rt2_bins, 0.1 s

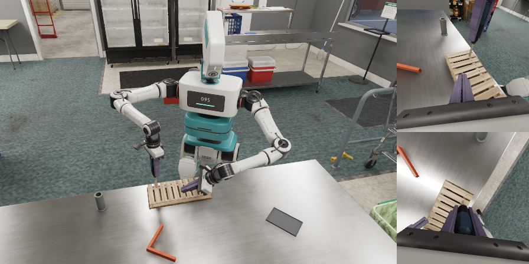R 461 -164 135, 1 0 -100, -64 -77 -1, 30. L 486 -3 84, 1 -75 -66, -95 -20 22, 2. Base. Camera 1360 302 1035, -80 -22 -55, -28 96 3

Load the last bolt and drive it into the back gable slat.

0 128 128 128 128 128 128 255 128 116 123 121 117 120 255 128 128 128
